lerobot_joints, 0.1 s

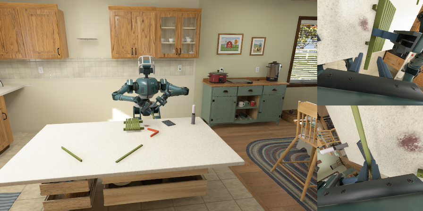R joints 79 31 -82 82 -68 58 -138, 526 -2 897, 0 70 -71, 0 -71 -70, 10. L joints 82 44 -81 103 -69 57 -129, 458 42 935, 0 -70 -71, 0 -71 70, 42. Torso joints 319. Base. Camera 2492 -236 1568, -95 15 -29, 16 99 0
{"right_j1.pos": 79.0, "right_j2.pos": 30.6, "right_j3.pos": -82.0, "right_j4.pos": 82.4, "right_j5.pos": -68.1, "right_j6.pos": 57.7, "right_j7.pos": -138.0, "right_grip.pos": 9, "left_j1.pos": 81.7, "left_j2.pos": 44.3, "left_j3.pos": -81.0, "left_j4.pos": 102.9, "left_j5.pos": -68.5, "left_j6.pos": 57.3, "left_j7.pos": -129.2, "left_grip.pos": 38, "t1.pos": 318.5, "forward.pos": 0.0, "left.pos": 0.0, "turn_left.pos": 0.0}

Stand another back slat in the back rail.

{"right_j1.pos": 79.0, "right_j2.pos": 30.6, "right_j3.pos": -82.0, "right_j4.pos": 82.5, "right_j5.pos": -68.1, "right_j6.pos": 57.7, "right_j7.pos": -138.0, "right_grip.pos": 0, "left_j1.pos": 81.1, "left_j2.pos": 44.0, "left_j3.pos": -81.6, "left_j4.pos": 103.9, "left_j5.pos": -69.7, "left_j6.pos": 56.0, "left_j7.pos": -128.3, "left_grip.pos": 38, "t1.pos": 318.5, "forward.pos": 0.0, "left.pos": 0.0, "turn_left.pos": 0.0}
